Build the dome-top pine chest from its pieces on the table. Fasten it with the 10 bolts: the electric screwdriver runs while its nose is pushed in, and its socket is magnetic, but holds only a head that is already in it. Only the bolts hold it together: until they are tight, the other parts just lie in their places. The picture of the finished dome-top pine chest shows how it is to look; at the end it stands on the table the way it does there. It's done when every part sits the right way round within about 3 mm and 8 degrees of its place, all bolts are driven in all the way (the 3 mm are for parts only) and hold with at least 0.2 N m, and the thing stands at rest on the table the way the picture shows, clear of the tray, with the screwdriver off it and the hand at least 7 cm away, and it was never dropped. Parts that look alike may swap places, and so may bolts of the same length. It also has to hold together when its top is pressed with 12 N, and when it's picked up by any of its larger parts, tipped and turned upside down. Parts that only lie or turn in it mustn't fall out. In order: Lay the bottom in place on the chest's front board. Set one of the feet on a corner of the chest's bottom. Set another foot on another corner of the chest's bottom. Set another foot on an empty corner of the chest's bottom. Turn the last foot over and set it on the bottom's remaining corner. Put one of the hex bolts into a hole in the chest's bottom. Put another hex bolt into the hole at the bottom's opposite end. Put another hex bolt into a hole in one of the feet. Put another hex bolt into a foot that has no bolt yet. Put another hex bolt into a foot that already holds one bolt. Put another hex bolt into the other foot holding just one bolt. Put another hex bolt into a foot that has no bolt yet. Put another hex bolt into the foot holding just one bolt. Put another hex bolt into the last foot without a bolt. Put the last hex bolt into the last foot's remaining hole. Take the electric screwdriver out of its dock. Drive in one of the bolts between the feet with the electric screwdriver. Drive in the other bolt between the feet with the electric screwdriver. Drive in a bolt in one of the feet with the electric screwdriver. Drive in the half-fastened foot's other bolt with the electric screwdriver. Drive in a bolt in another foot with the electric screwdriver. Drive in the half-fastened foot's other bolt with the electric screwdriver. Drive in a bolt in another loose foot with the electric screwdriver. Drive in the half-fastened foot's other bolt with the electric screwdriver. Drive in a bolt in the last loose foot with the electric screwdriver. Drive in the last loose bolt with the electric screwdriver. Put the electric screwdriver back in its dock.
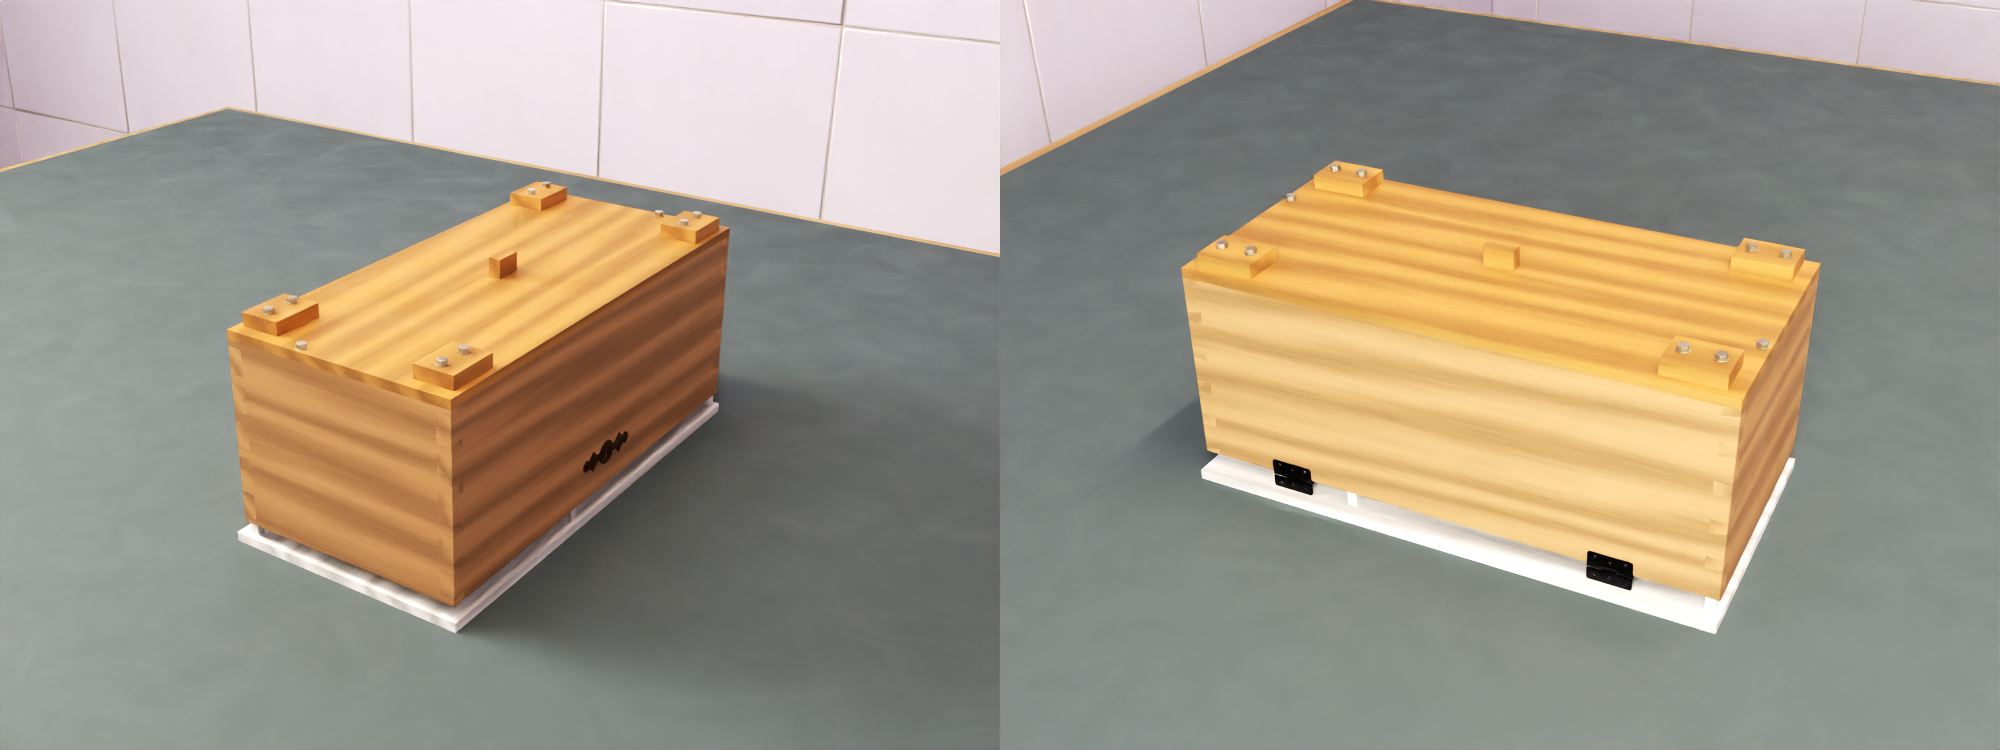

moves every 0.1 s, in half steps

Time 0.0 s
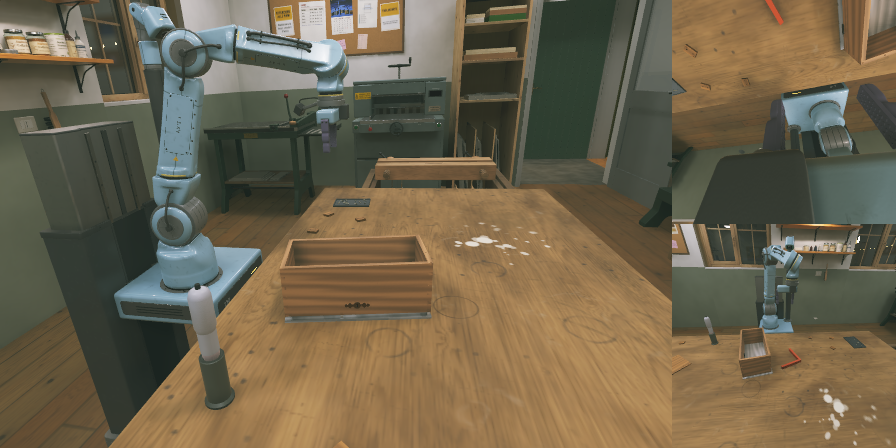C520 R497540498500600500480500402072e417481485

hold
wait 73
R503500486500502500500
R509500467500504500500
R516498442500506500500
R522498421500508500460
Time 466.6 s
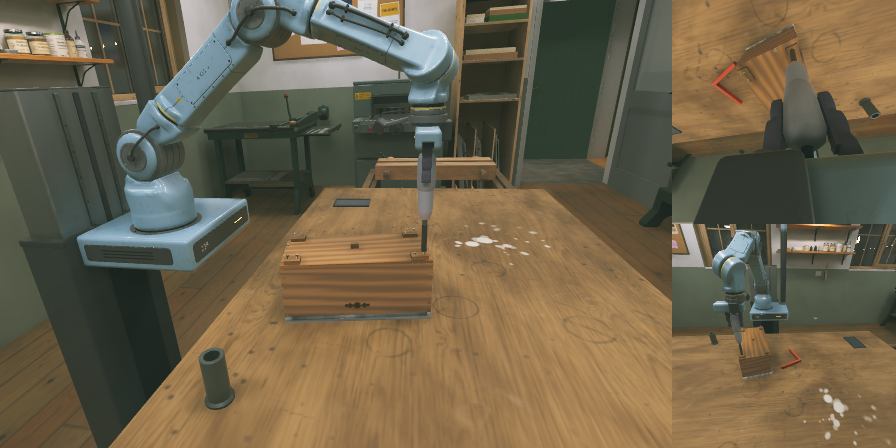C520 R542545428500600499480499402034e468469451

hold
hold
R500508500
hold
R500508500
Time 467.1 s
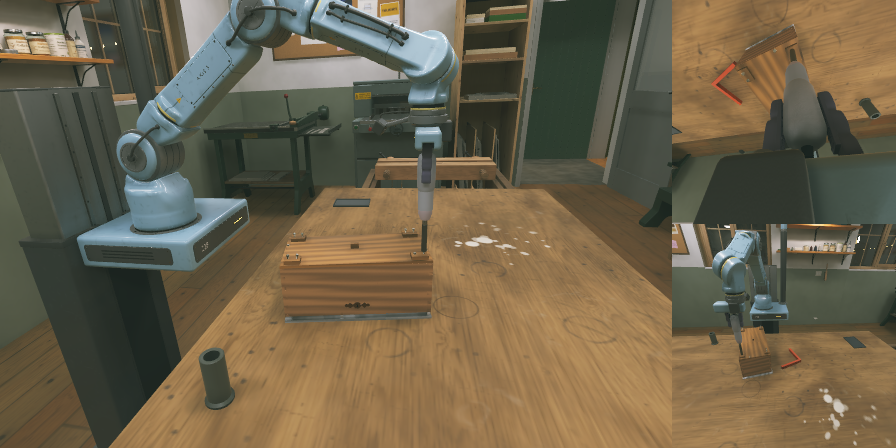C520 R542545428500600499480499402034e468469451

hold
hold
hold
hold
R500508500
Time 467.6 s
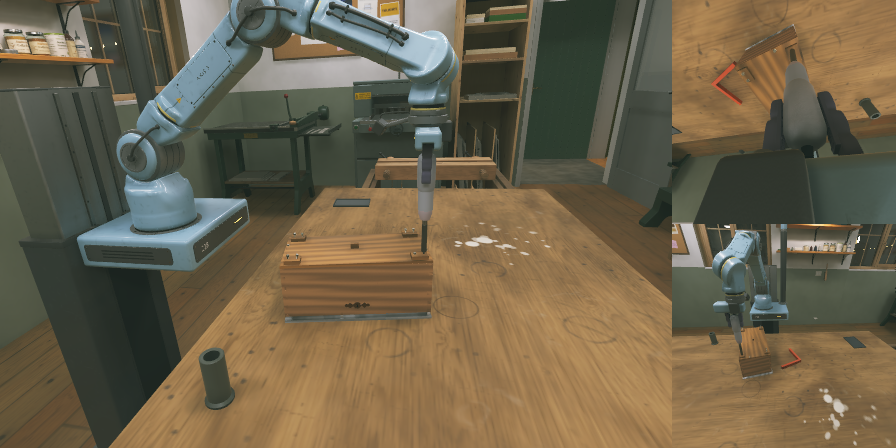C520 R542545428500600499481499402034e468469451

R500510500
hold
hold
hold
R500510500
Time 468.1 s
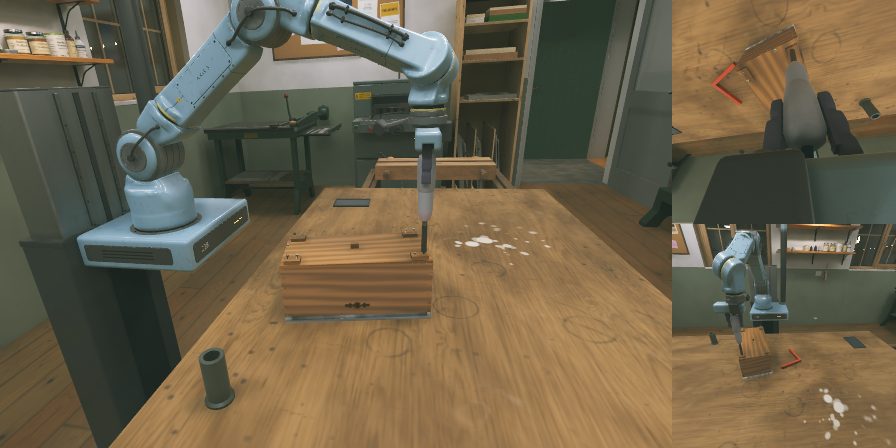C520 R542545428500600499481499402034e468470451

hold
hold
hold
hold
R500510500
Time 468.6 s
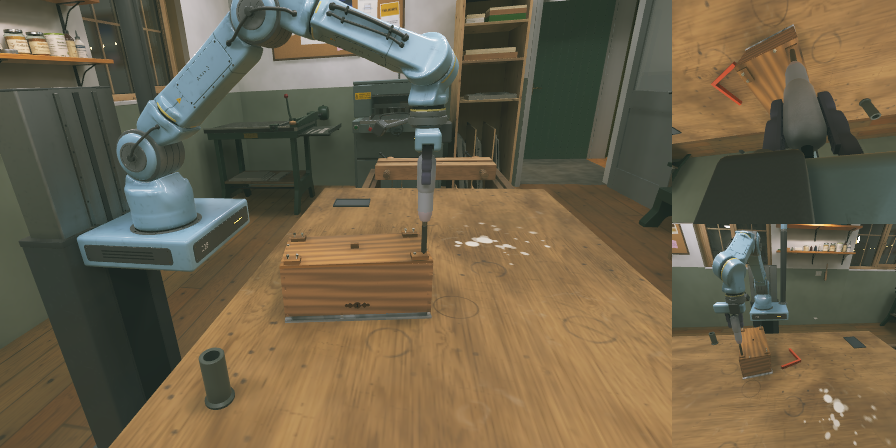C520 R542546428500600499481499402034e468470451

hold
hold
hold
R500510500
hold
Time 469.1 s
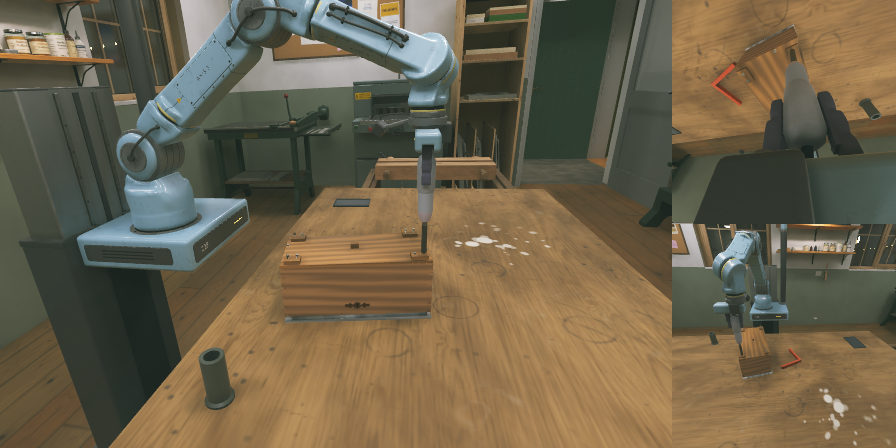C520 R542546428500600499481499402034e468470451

hold
hold
R500510500
hold
hold
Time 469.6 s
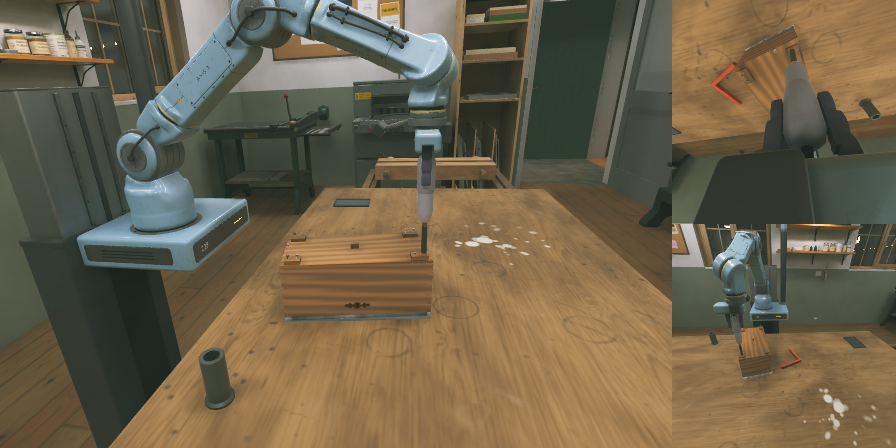C520 R542546428500600499481499402034e468470451

hold
R502510501
hold
R500510500
hold
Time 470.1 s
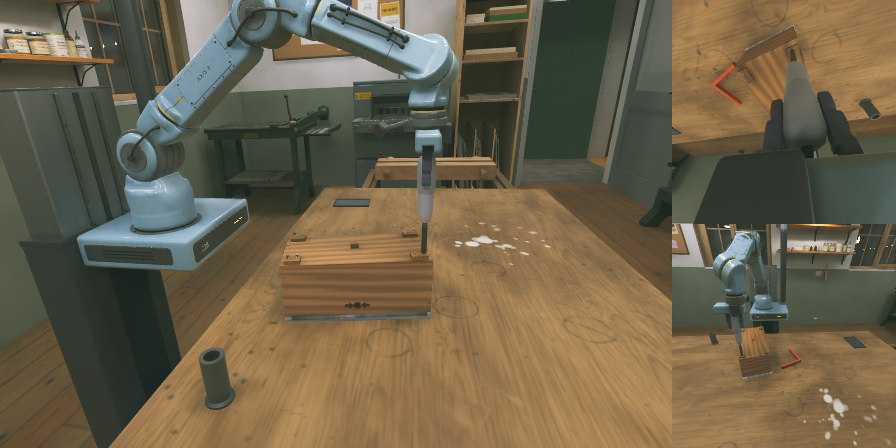C520 R542546428500600499481499402034e468470451

hold
hold
hold
R500510500
hold
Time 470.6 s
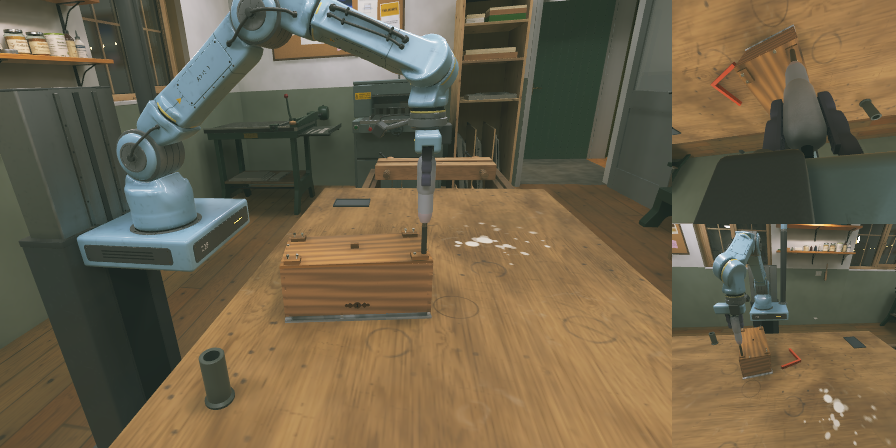C520 R542546428500600499481499402034e468470451

hold
R500510500
hold
hold
hold
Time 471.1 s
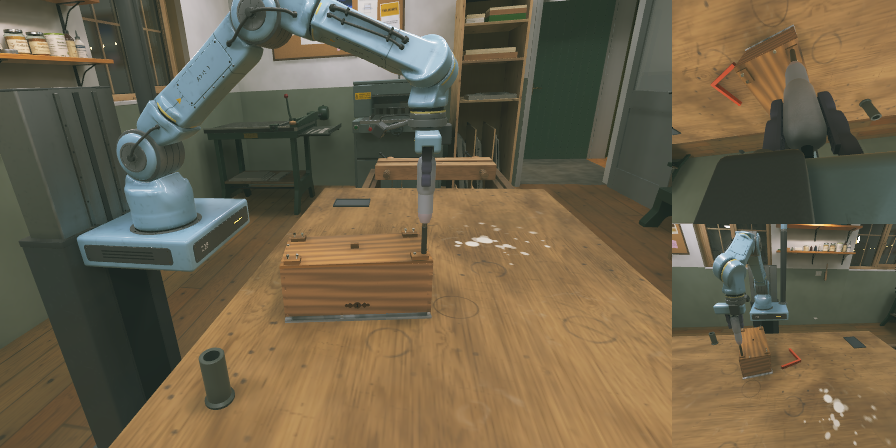C520 R542547428500600499481499402034e468470451

hold
hold
hold
hold
hold
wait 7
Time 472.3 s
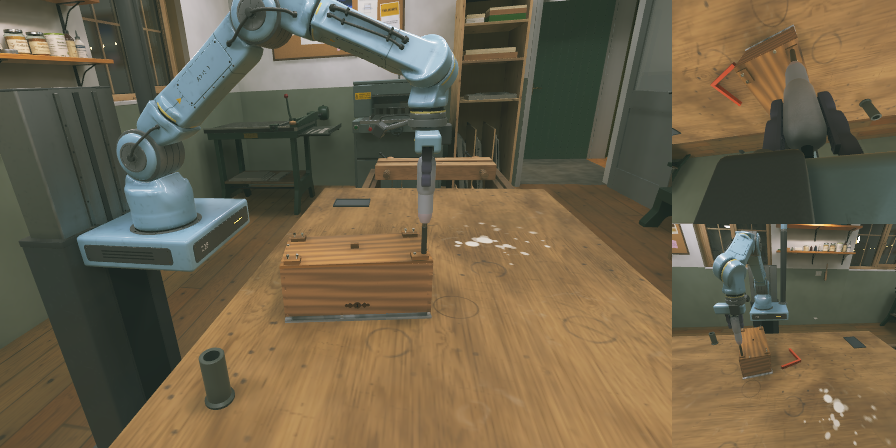C520 R542547428500600499481499402034e468470451

R500504500
R499490502
R498476512
R501468539
R504462567
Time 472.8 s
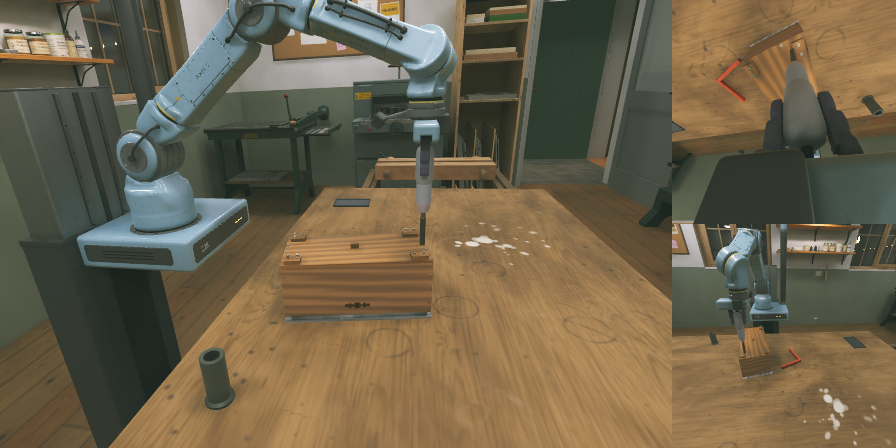C520 R542541433500600500480500402034e467468453

R509472584
R508482586
R506488580
R505492570
R504498548
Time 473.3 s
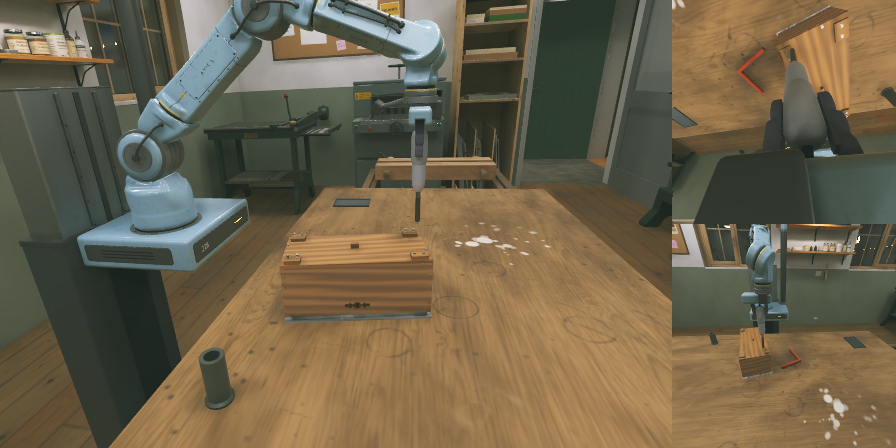C520 R544538454500600500480500402034e466465464

R503502527
hold
R501500503
hold
hold
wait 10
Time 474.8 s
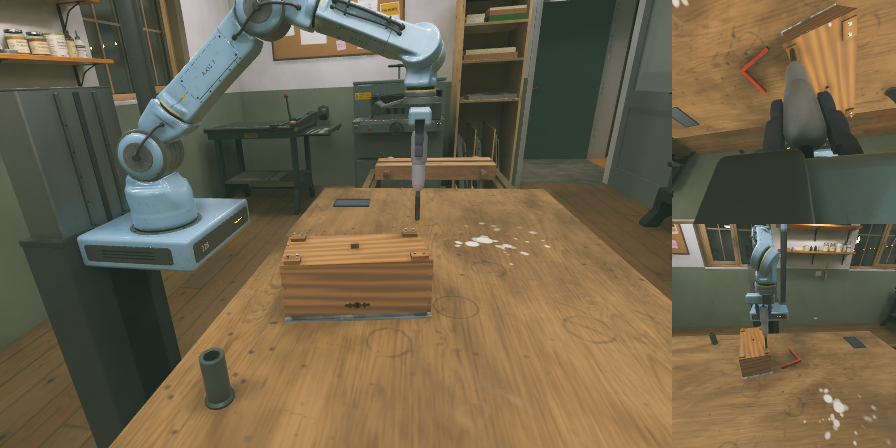C520 R544538456500600500480500402034e466465465

R495504502
R488516504
R486522504
R493524502
R498522499
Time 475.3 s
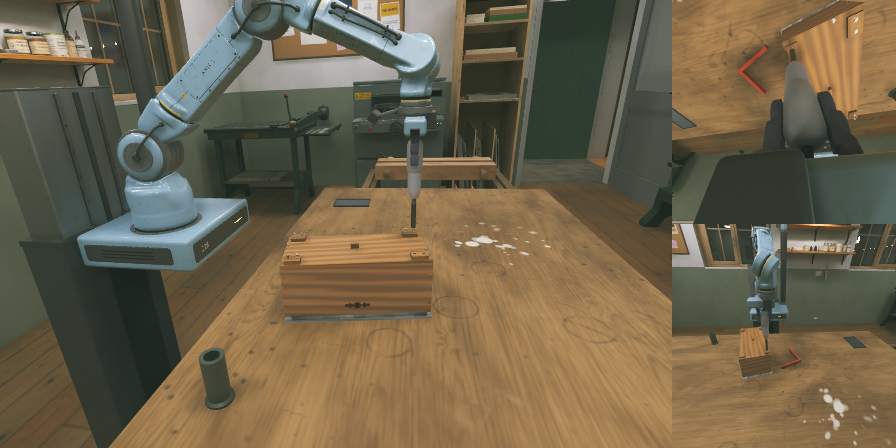C520 R542544457500600500480500402034e466464465

R500518500
R500516500
hold
hold
hold
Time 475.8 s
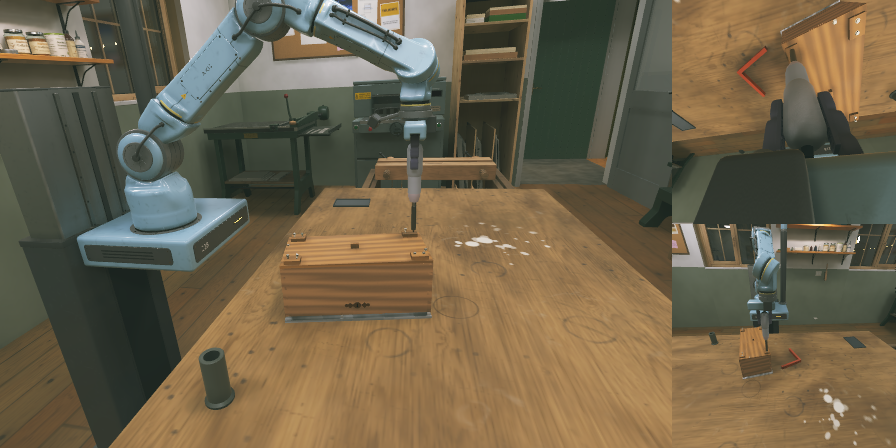C520 R542545457500600500480500402034e466465465

hold
hold
hold
hold
hold
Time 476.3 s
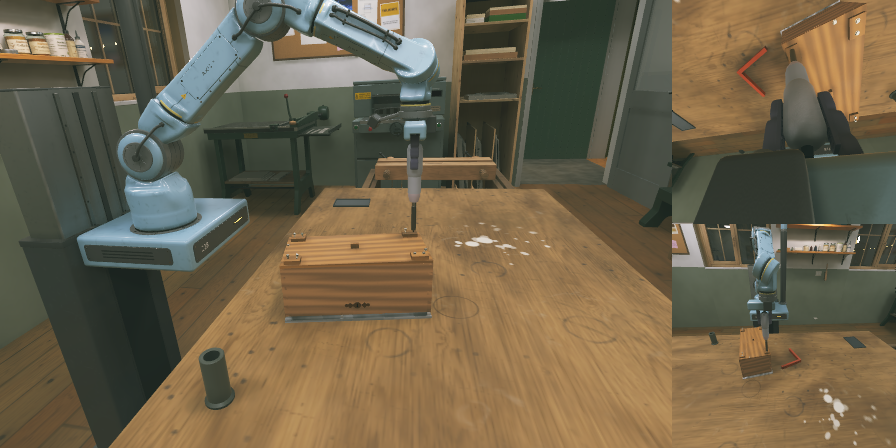C520 R542545457500600500481500402034e466465465

hold
hold
hold
R498508499
hold
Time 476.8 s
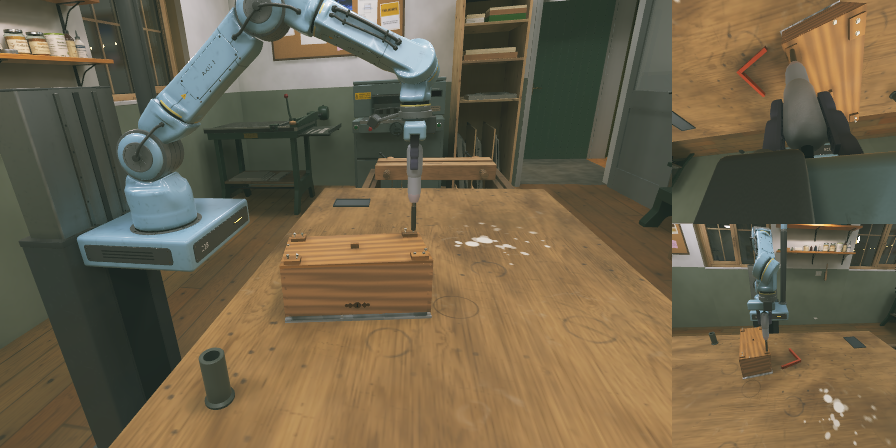C520 R542545457501600500481500402034e466465465

R500508500
hold
R500510500
hold
hold
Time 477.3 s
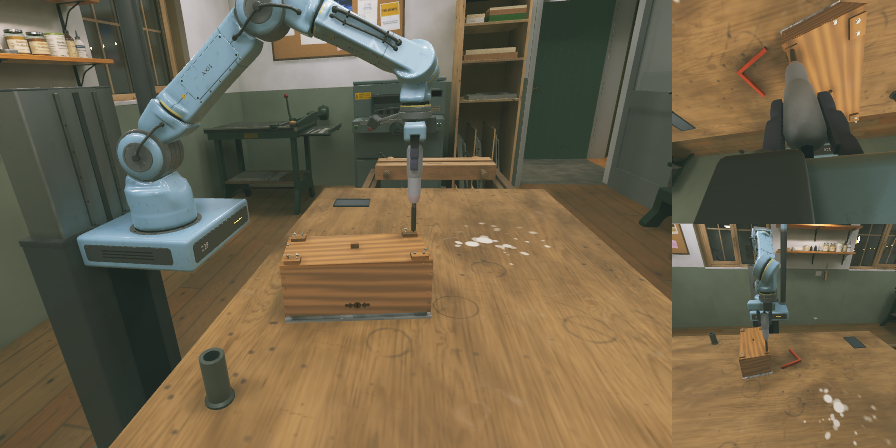C520 R542546457500600500481500402034e466465465

hold
hold
hold
R498510499
hold
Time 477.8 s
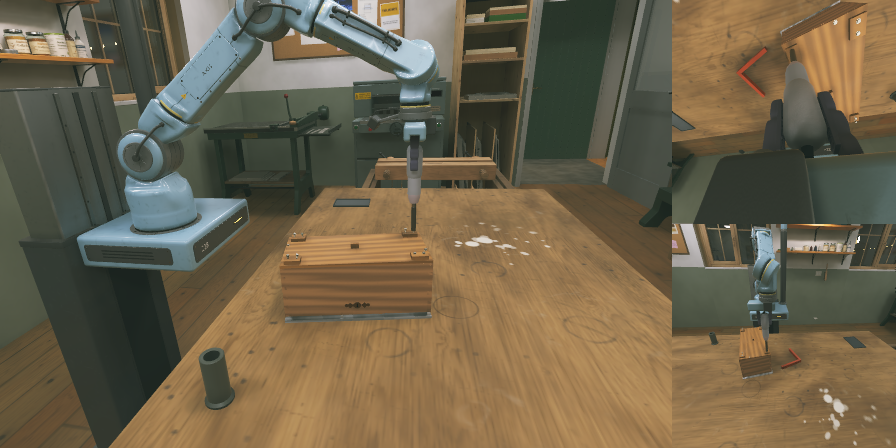C520 R542546457501600500481500402034e466465465

R500508500
hold
R500510500
hold
hold
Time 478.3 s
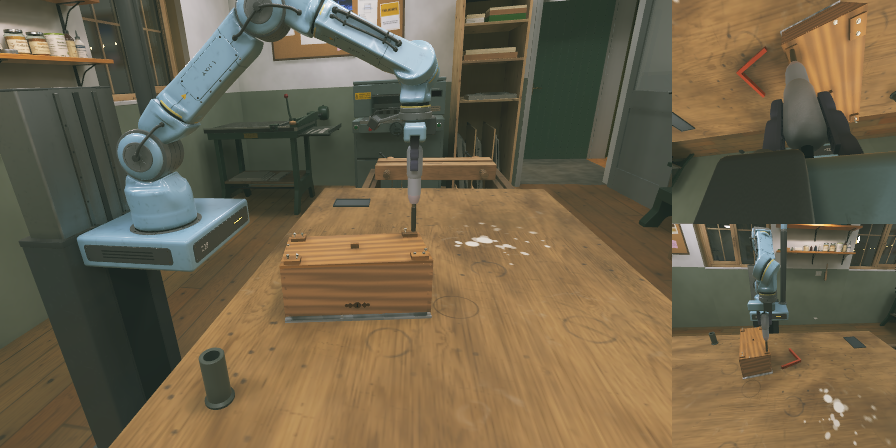C520 R542546457500600499481500402034e467465466

hold
hold
hold
R498510499
hold
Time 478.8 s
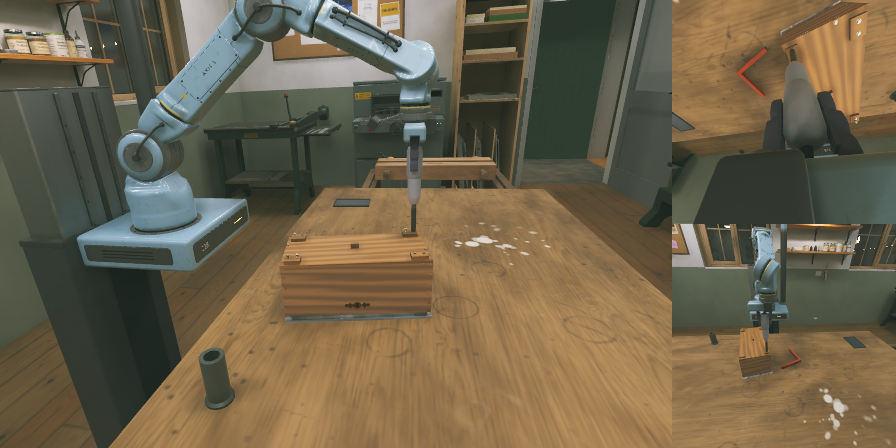C520 R542546457501600499481500402034e467465465

hold
R500508500
hold
R500510500
hold
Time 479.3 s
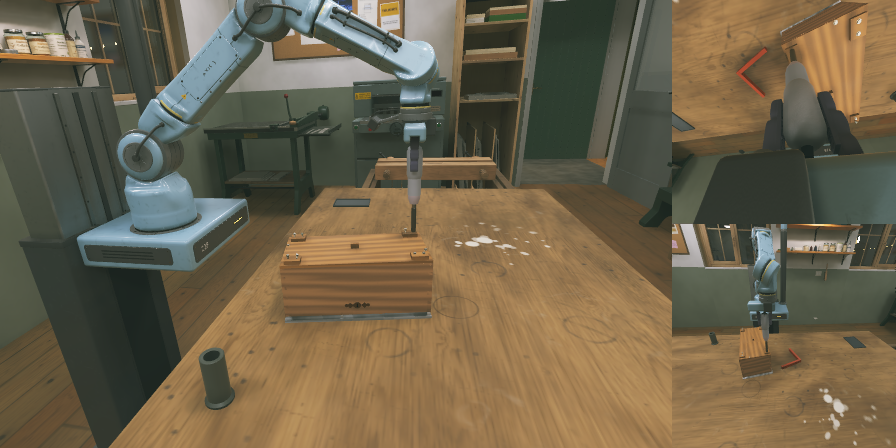C520 R542546457500600499481500402034e467465465

hold
hold
hold
hold
hold
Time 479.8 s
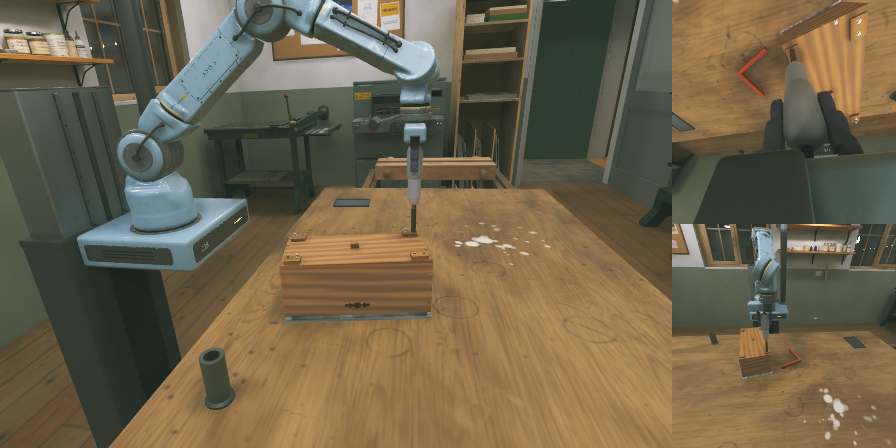C520 R542546457500600499481500402034e467465465

R498510499
hold
hold
hold
hold
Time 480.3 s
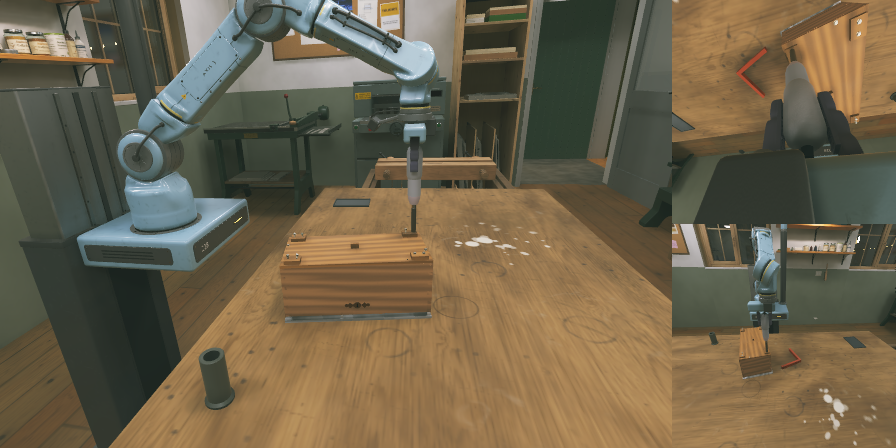C520 R542547457501600500481500402034e467465465

hold
hold
hold
hold
hold
hold
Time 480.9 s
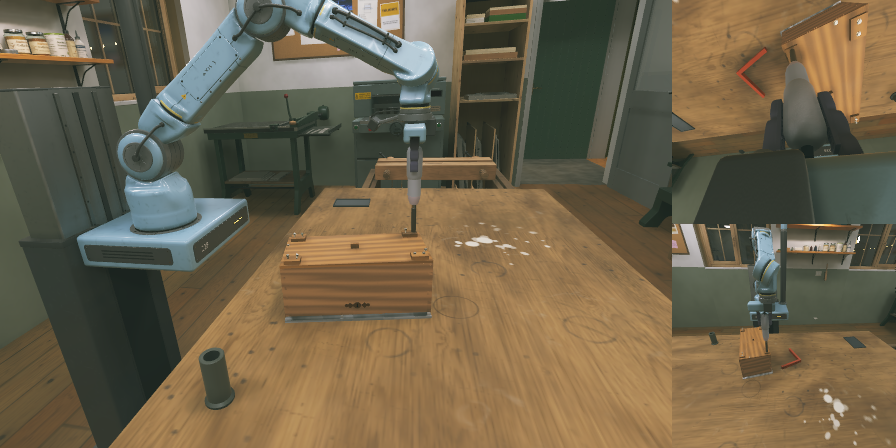C520 R542547457501600500481500402034e467465465

hold
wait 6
R500504500
R500492500
R498478499
R492462499
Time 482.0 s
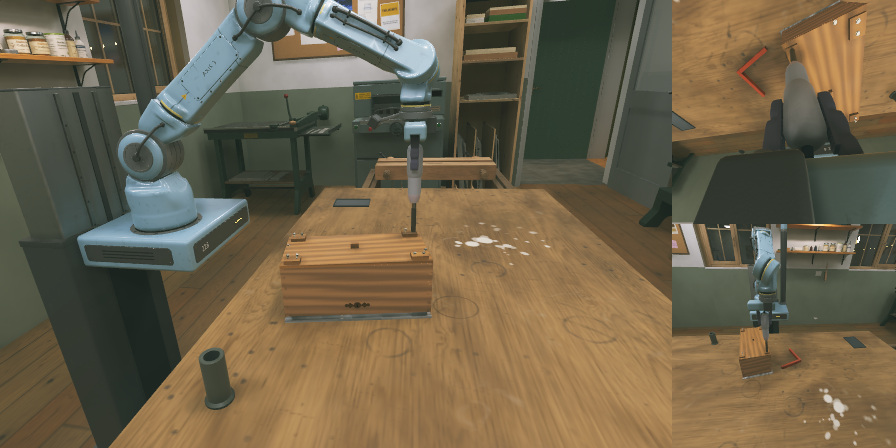C520 R542545457500600500481500402034e466465465

R485450499
R485468499
R490488499
R494496498
hold
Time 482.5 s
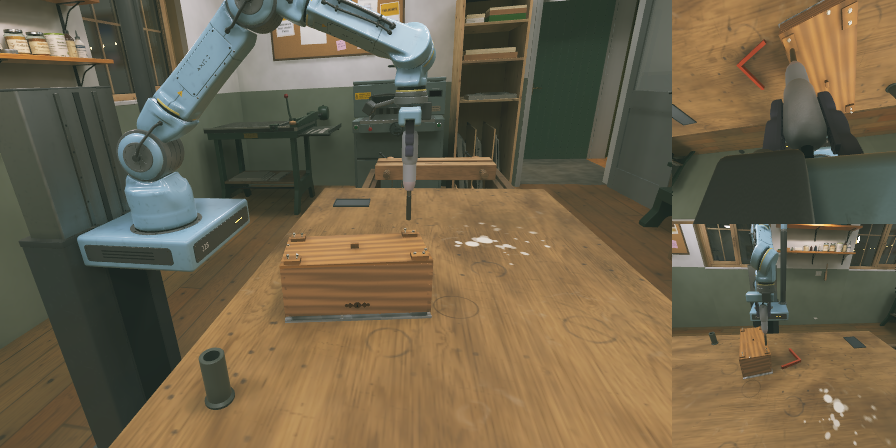C520 R540538457500600500480500402034e462461465

hold
hold
hold
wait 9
R495506502
R488516504
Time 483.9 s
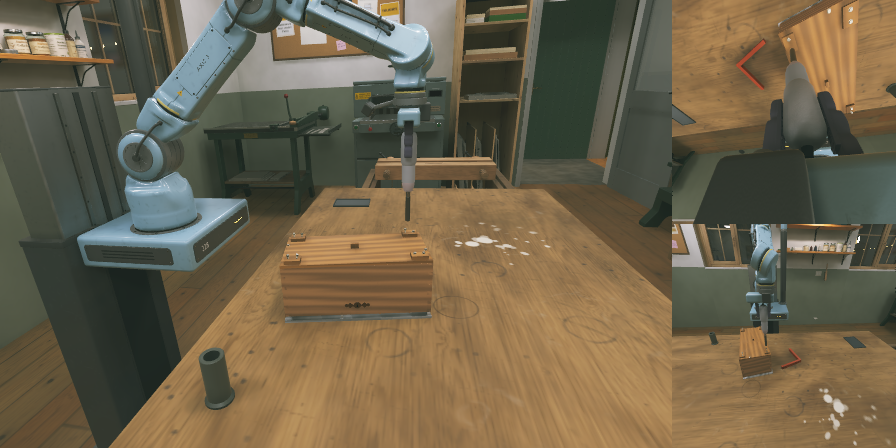C520 R539539457500600500480500402034e462461466

R488524504
R495526502
R500522500
R500516500
R497514501
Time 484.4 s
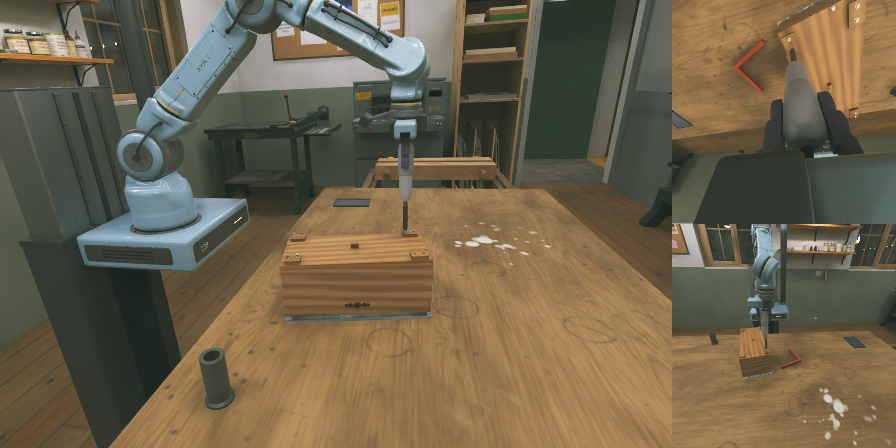C520 R538545457501600499481500402034e463461466

hold
hold
R500508500
hold
hold
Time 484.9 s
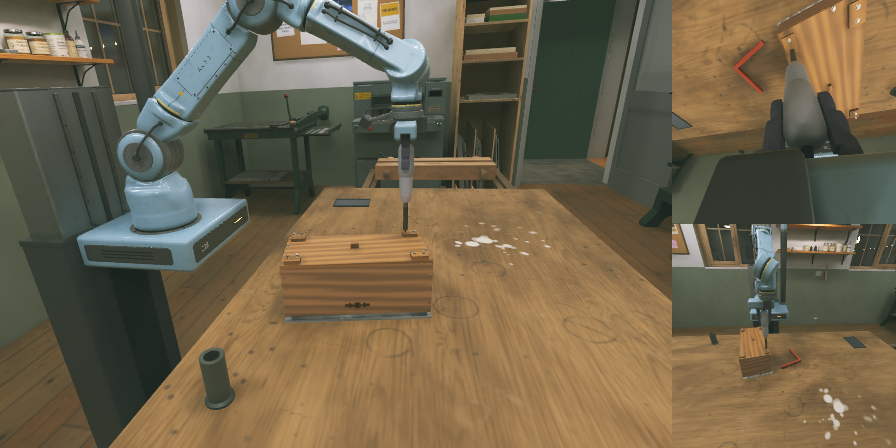C520 R538545457500600499481499402034e463462466

hold
hold
hold
hold
hold
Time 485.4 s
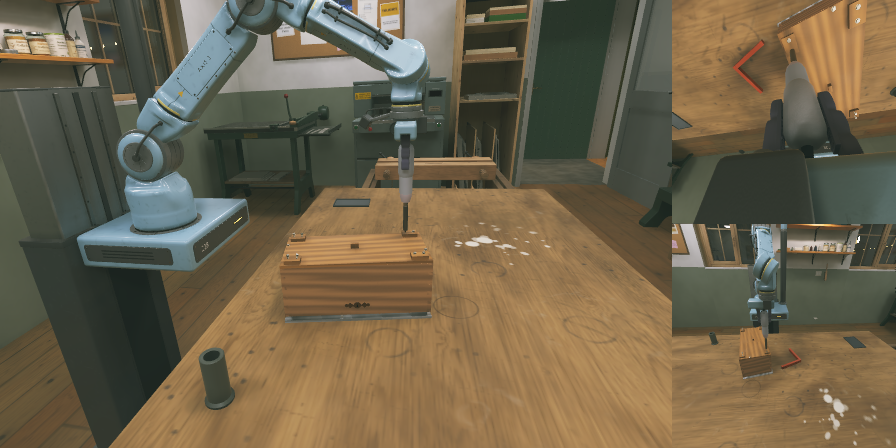C520 R538545457500600499481499402034e463462466

hold
hold
hold
R498508499
hold
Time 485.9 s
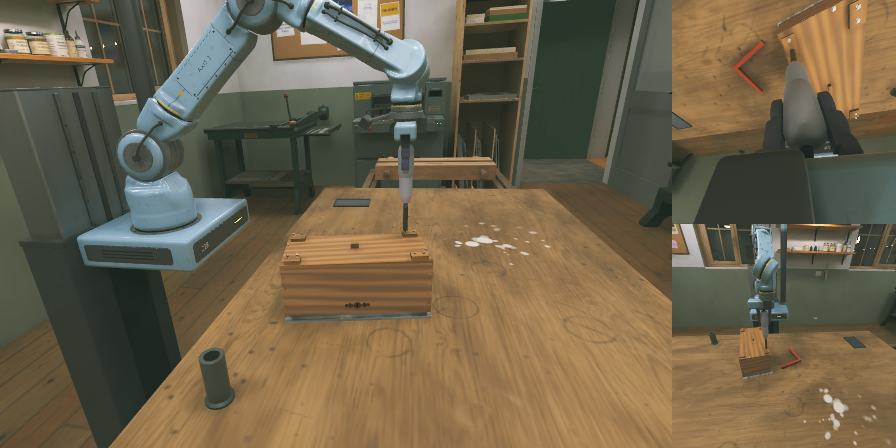C520 R538545457501600499481499402034e463462466

hold
R500508500
hold
hold
hold
